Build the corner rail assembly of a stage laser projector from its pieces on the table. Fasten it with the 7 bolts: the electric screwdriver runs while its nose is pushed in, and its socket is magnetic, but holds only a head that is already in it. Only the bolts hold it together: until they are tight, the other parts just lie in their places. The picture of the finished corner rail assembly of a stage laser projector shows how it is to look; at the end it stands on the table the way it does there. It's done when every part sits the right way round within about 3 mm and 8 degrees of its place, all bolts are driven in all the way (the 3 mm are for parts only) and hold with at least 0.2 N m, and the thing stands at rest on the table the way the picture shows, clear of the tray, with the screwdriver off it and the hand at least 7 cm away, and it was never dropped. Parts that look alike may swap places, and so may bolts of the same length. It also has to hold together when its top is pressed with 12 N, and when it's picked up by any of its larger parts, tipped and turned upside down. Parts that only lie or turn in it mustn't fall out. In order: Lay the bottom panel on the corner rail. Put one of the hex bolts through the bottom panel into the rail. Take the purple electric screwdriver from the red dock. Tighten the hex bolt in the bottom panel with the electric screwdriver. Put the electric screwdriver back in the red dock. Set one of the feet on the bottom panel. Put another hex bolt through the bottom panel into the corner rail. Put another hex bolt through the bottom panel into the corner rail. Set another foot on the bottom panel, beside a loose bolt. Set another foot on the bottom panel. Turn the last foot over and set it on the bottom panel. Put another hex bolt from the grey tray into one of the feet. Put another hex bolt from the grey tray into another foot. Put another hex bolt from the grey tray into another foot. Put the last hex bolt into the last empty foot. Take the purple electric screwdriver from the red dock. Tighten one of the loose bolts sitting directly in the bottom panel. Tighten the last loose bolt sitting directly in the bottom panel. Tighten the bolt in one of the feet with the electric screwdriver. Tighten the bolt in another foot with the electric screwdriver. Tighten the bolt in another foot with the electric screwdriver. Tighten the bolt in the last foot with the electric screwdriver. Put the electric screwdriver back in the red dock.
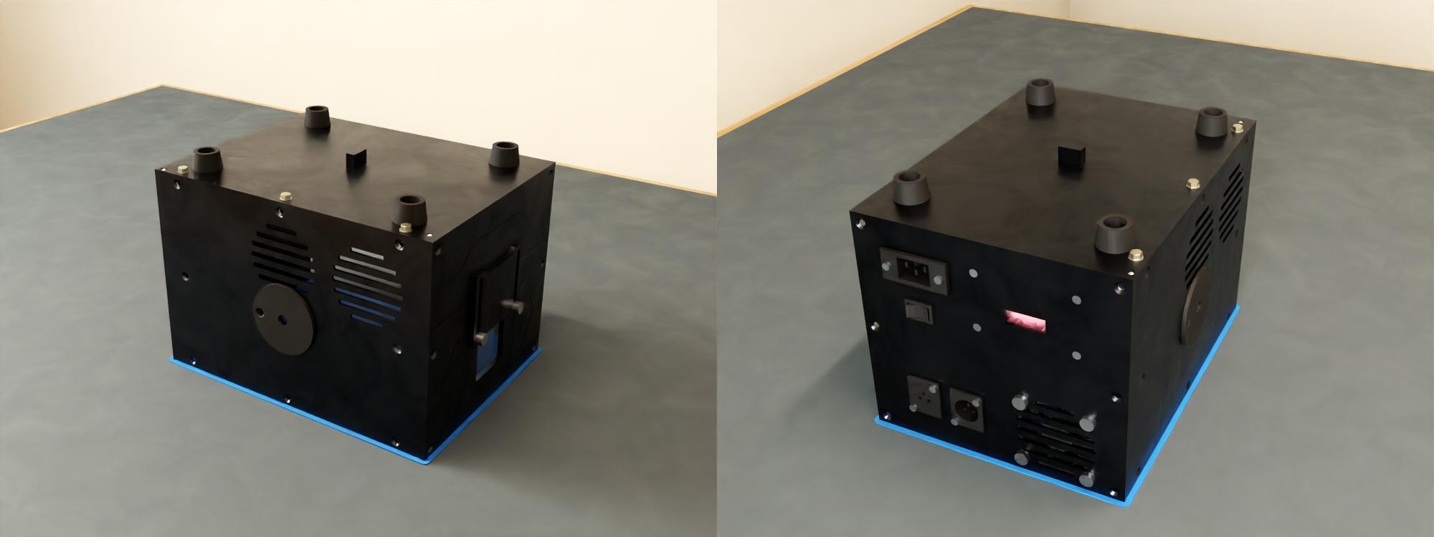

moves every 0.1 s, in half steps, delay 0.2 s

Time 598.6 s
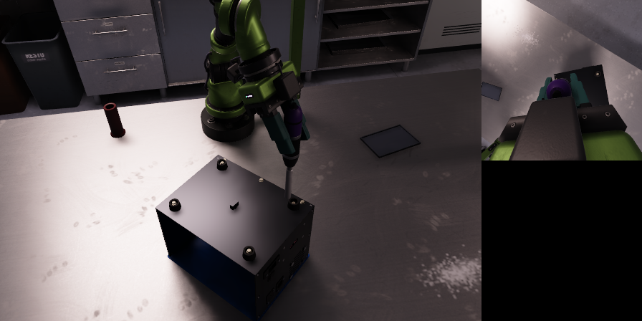C543 R516612381536587465431499427034e489580477

R459510418500538500500
R466514423497534499500
R479518448497522499500
R492518479
R498510496498502501500
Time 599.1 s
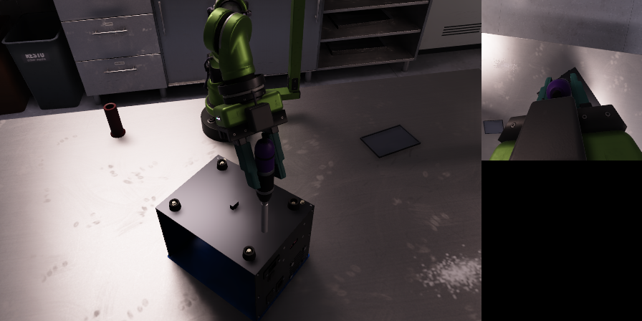C543 R503614360521587454409500459034e490592459

hold
hold
hold
hold
hold
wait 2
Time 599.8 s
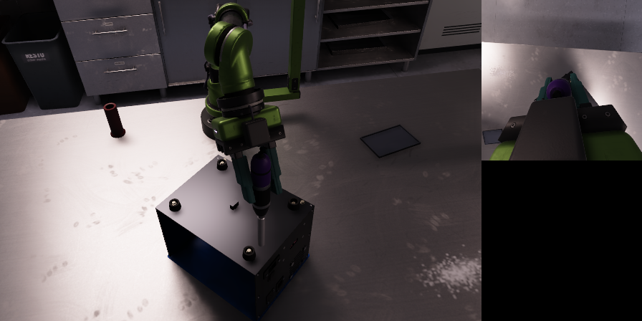C543 R502616358519586453407500462034e490593458

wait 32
R497500499
R493502499
R486504498
R476504496
R474506497
R484508499
R493508499
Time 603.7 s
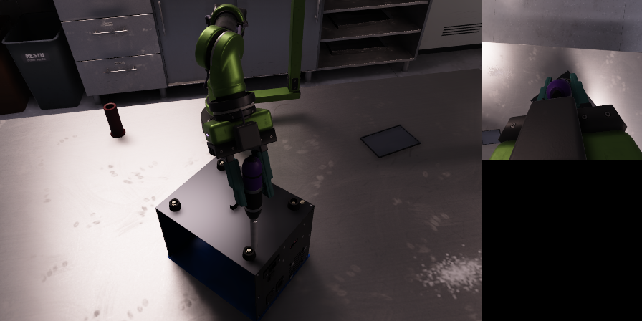C543 R498618357519586453407500462034e488593458

R497508499
R500506500
R502504499
hold
R499506498
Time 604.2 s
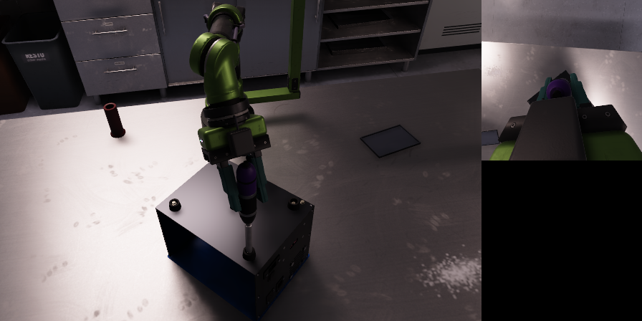C543 R497620357519586453407500462034e488592459

hold
R499508498
R499508498
R499508498
hold
